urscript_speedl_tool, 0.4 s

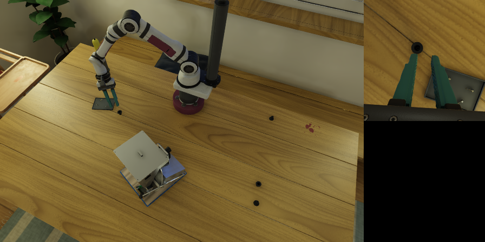R -356 995 772, 16 92 -35, -98 10 -17, 23. Camera 1054, 0 83 56, 100 1 0

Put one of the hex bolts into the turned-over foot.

speedl(in_tool([-0.052, 0.059, -0.020, -0.06, -0.26, 0.59]), a=5)
rq_move(214)
